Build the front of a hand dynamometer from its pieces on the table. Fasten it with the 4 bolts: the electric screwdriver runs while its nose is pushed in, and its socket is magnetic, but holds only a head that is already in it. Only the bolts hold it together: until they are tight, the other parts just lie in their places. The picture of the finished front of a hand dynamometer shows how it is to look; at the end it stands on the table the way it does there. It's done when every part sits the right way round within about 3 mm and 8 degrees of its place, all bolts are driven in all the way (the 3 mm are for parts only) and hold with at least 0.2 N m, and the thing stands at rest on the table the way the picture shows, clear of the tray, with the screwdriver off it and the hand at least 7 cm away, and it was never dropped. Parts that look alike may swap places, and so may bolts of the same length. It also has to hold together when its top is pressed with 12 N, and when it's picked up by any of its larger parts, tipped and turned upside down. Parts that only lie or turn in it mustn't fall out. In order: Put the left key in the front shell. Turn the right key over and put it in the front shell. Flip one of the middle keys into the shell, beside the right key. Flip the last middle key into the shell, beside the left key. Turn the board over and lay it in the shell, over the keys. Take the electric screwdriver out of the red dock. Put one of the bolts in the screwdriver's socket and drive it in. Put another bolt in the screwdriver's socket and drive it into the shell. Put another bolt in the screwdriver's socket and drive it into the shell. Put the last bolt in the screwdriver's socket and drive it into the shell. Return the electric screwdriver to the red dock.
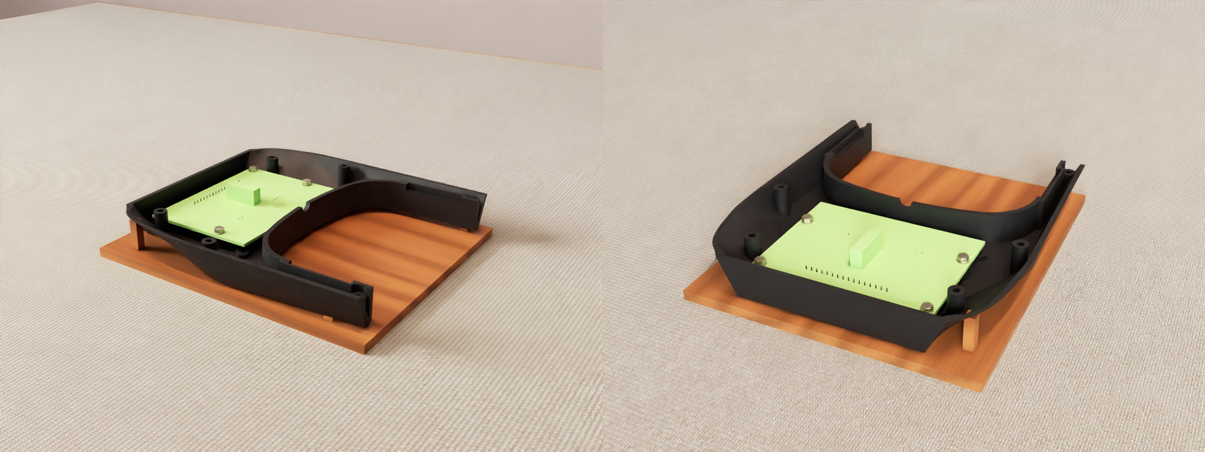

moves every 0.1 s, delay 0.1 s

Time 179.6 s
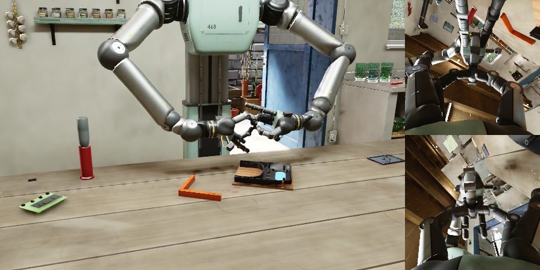C515 R544576546596501528485587548009t500484628i523600631m500511629r477600631e425514538 L543575546404500471525550417005t500514629i523423645m500490631r477413641e642517616

Ri500503498
hold
hold
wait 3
Rt500495501m500504501
R499499502t500490501m500508500
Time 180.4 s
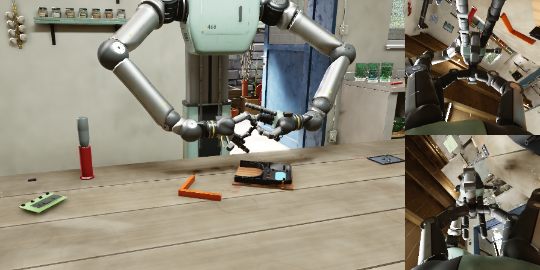C515 R543576546596501528485586548011t500485629i523603629m500514630r477602630e425514538 L543575546404500471525550417005t500514629i523423645m500490631r477413641e642517616

Rt500485501m500513500
Rt500483501m500514500
Rt500488501m500507500
Rt500498500m500501500
Rt500503499
